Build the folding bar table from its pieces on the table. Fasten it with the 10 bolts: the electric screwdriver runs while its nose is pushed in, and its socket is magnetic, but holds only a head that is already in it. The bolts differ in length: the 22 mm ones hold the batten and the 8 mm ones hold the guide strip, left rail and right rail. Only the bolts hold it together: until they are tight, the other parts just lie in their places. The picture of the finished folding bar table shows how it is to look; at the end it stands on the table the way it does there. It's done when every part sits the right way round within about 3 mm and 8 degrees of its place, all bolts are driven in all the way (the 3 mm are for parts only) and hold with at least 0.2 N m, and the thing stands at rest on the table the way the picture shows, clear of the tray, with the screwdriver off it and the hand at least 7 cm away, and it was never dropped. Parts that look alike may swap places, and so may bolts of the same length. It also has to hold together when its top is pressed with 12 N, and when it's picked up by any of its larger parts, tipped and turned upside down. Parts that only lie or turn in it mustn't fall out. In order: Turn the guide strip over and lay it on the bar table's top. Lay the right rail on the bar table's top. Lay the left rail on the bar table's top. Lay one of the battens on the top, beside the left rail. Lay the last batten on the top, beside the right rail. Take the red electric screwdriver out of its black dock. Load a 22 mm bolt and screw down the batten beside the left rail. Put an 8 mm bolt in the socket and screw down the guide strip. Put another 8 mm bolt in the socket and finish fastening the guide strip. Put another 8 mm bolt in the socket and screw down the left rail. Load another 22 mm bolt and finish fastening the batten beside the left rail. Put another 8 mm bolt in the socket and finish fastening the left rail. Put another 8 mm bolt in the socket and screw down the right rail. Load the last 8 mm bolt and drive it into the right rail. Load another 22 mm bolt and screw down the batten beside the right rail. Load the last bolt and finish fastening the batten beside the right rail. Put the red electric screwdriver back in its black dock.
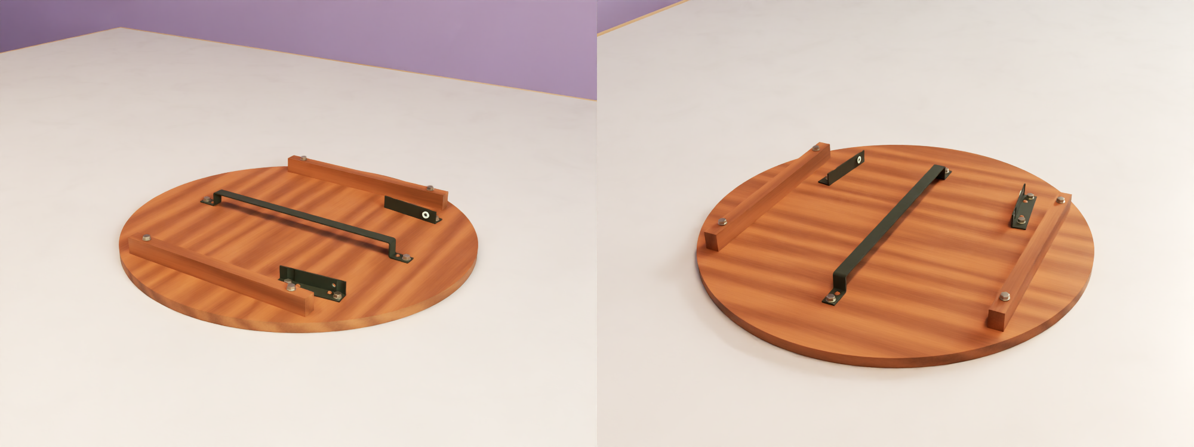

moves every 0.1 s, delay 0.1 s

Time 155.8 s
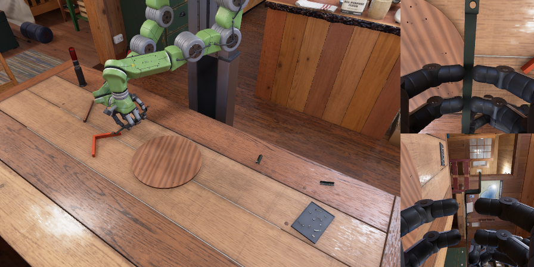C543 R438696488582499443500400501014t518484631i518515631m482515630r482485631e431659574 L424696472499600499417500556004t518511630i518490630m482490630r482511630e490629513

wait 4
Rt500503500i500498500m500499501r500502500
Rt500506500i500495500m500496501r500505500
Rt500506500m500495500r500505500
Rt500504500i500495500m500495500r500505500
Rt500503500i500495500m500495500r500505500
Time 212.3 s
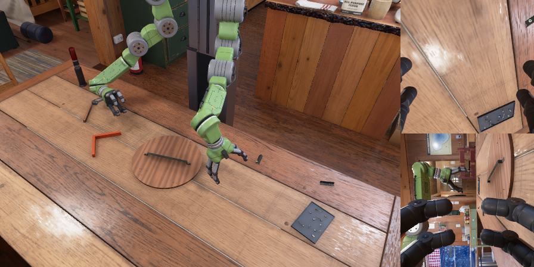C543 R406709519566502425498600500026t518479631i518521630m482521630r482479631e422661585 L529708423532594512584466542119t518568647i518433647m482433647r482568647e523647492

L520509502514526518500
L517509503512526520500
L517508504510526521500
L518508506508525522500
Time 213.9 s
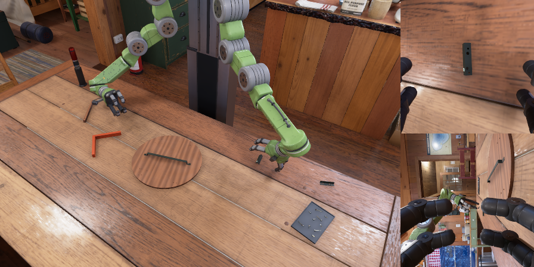C543 R406709519566502425498600500026t518479631i518521630m482521630r482479631e421660585 L572721452487581558578545455119t518568647i518433647m482432647r482568647e552648486

L512500514505501496500
L506499509
hold
hold
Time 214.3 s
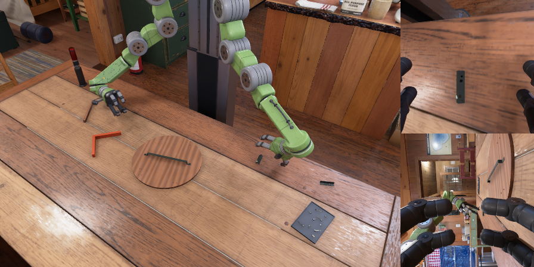C543 R406709519566502425498600500026t518479631i518521630m482521630r482479631e421660585 L577722457490577563579544458119t518568647i518433647m482432647r482568647e553648487

L500499501
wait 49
R500499501
R500494501 L500494501
R500487501e500487500 L500486501
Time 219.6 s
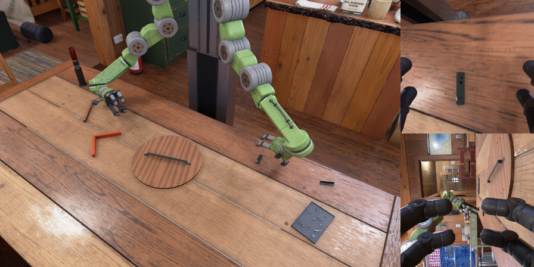C543 R406709519566502425498600500026t518479631i518521630m482521630r482479631e422660585 L577722457490577563579544458119t518568647i518433647m482432647r482568647e553648487

R500479501e499478500 L500478501
R500473502e498472499 L500473501e501471498
R500470502e499469500 L500470502
R500467501e499467500 L500467501
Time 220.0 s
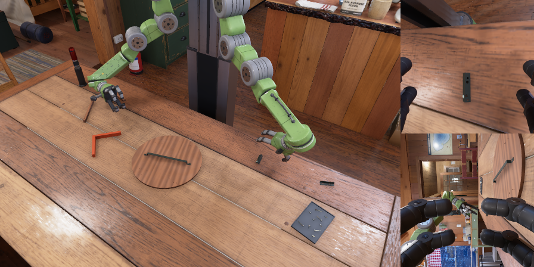C543 R406700519566502425497600500026t518479631i518521630m482521630r482479631e422649585 L577712457490577563579544458119t518568647i518433647m482432647r482568647e553637486

R500467501e500467500 L500466501
R500469501e499470500 L500469501e501468498
R500474501e499473499 L500473502
R500480501e498478499 L499479502
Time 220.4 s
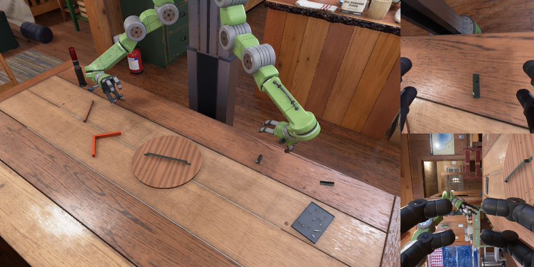C543 R406688519566502425497600500026t518479631i518521630m482521630r482479631e422639585 L577701457490578562579544458119t518568647i518433647m482432647r482568647e553627487

R500488502 L499487501
hold
hold
hold
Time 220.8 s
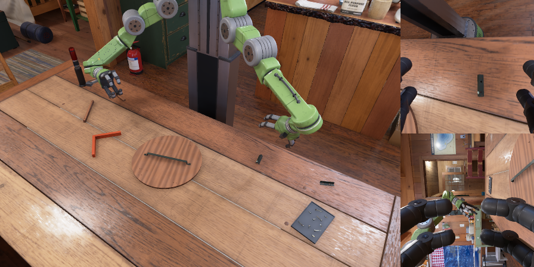C543 R406683519566502425498600500026t518479631i518521630m482521630r482479631e422634585 L576695457490577563579544458119t518568647i518433647m482432647r482568647e553621486

L500499502
hold
hold
hold
hold
